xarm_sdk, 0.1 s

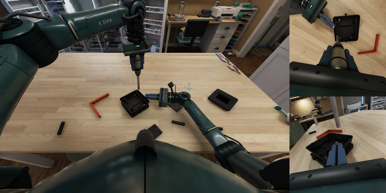R 517 -13 827, 18 98 -11, 98 -18 1, 3. L 540 36 1011, 0 0 -100, -34 94 0, 33. Base. Head 0 48. Camera 107 0 1280, 67 0 -74, 0 -100 0
right.set_servo_cartesian([516.7, -13.3, 827.4, 177.2, -83.8, 82.4])
right.set_gripper_position(27)
left.set_servo_cartesian([539.9, 35.9, 1010.8, 180.0, 0.1, -159.9])
left.set_gripper_position(253)
base.move(0.0, 0.0, 0.0)
head.move(0.1, 48.1)

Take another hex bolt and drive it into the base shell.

right.set_servo_cartesian([515.8, -13.2, 821.6, 180.2, -82.9, 79.6])
right.set_gripper_position(45)
left.set_servo_cartesian([526.4, 8.8, 1009.0, 180.0, 0.0, -159.9])
left.set_gripper_position(0)
base.move(0.1, 0.0, 0.0)
head.move(0.2, 48.1)
